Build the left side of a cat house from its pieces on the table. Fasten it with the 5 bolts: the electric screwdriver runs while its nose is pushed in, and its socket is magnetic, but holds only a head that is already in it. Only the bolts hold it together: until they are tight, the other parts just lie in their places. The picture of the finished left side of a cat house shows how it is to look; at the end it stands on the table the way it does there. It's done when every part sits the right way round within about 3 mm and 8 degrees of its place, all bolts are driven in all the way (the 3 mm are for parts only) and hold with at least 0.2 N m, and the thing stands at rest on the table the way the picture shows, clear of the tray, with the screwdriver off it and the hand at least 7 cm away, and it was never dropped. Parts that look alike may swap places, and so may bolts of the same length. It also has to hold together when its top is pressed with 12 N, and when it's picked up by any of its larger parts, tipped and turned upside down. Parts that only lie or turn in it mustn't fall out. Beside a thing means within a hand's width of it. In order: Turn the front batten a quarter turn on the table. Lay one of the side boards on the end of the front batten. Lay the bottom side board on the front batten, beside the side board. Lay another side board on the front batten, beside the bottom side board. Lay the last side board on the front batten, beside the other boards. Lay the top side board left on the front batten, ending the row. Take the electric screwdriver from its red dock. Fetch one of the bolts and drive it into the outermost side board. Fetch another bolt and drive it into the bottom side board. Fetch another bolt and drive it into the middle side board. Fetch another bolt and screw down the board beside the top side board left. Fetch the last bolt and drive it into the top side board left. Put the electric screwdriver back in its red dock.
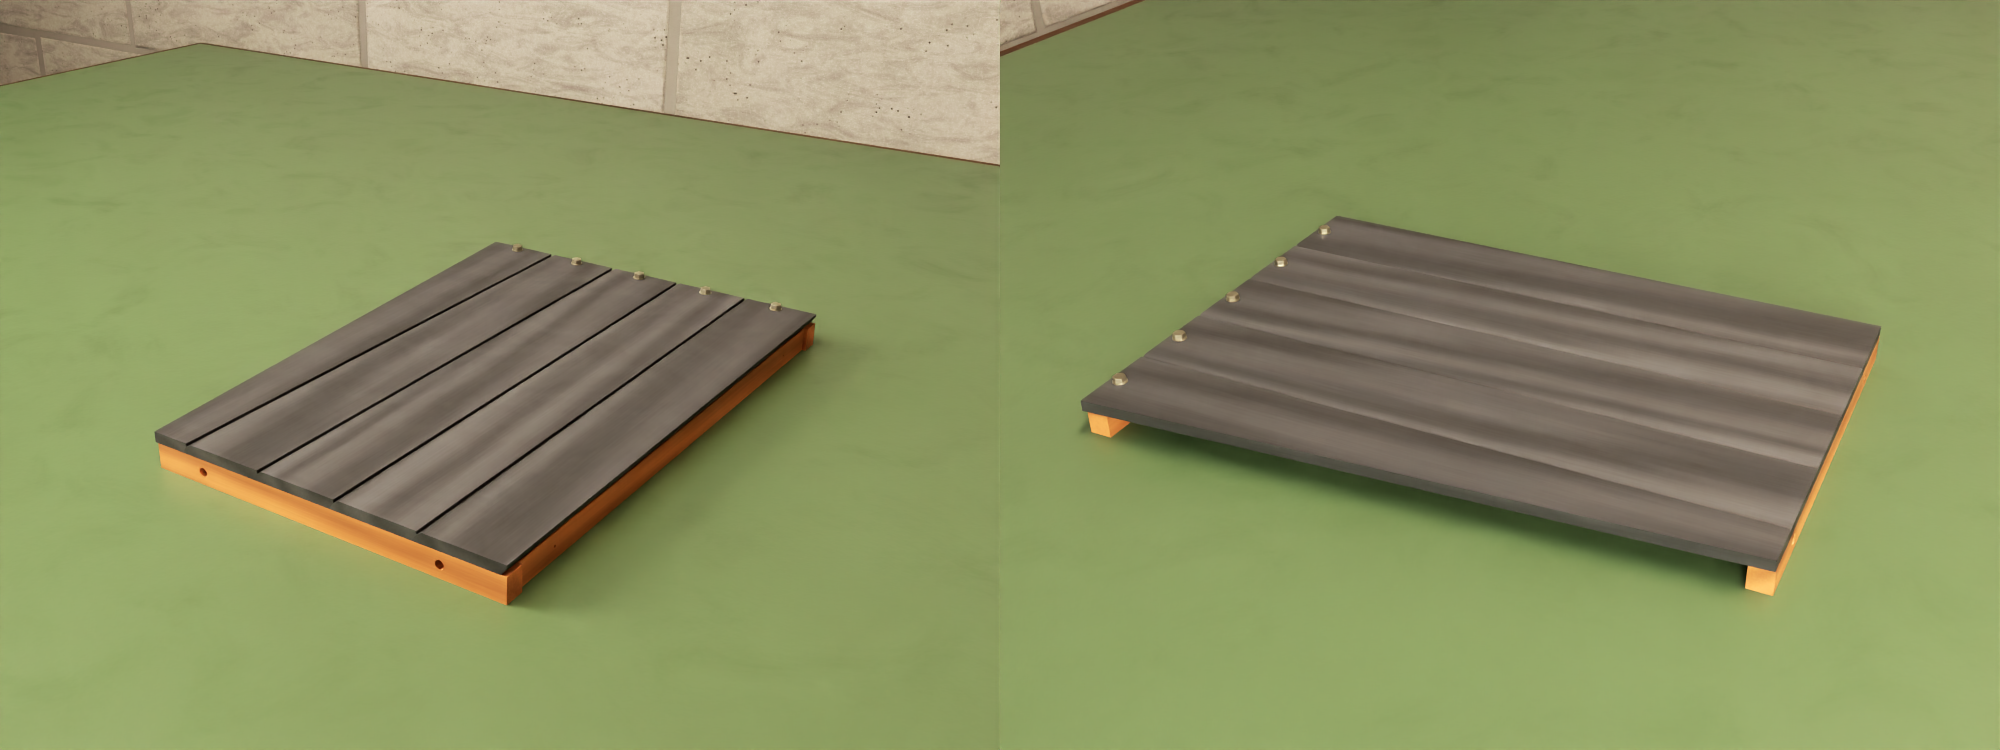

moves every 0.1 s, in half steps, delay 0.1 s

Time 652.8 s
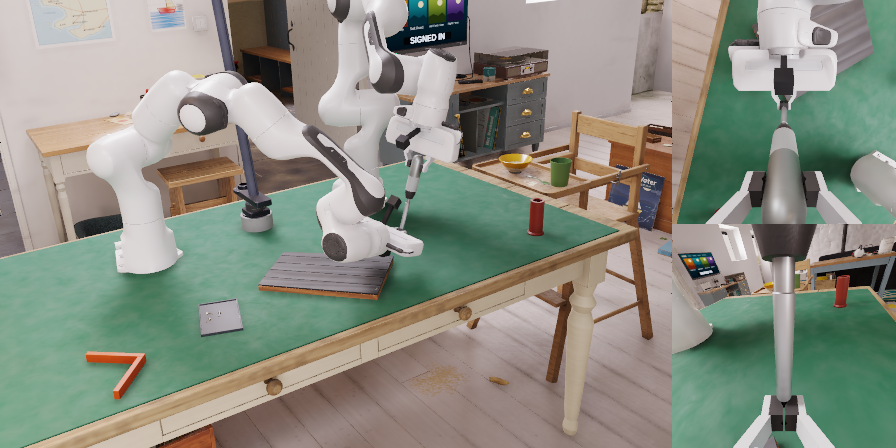C522 R533671660560523577575517436002e422575647 L543627661477597496425484564030e518529766

hold
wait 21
R501498498
R501496498
hold
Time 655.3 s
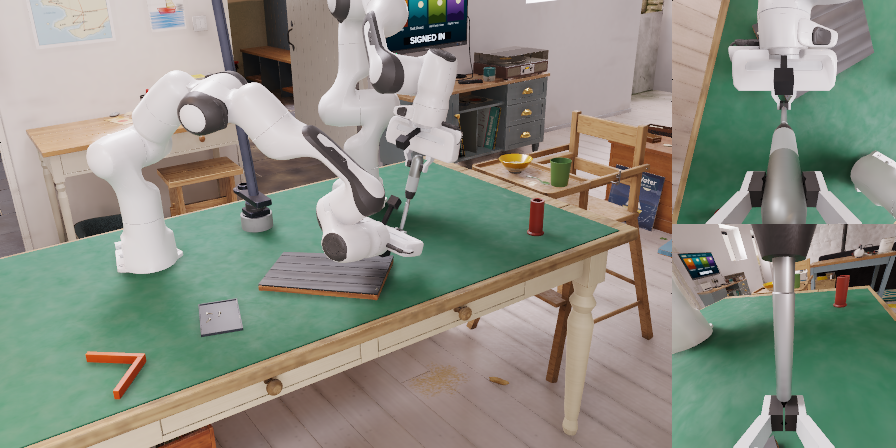C522 R533671660560523577575517436002e422575647 L543627661477597496425484564030e518529766

R500500500500500500514
R500500500500500500510
hold
hold
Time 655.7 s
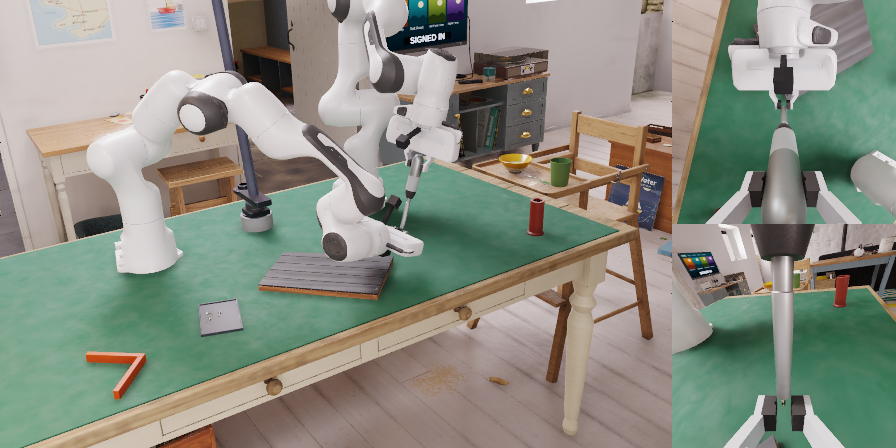C522 R533670660560523577575517436016e422575648 L543627661477597497425484564030e518529766

hold
hold
R496500498 L502494501
R489504490 L504486500
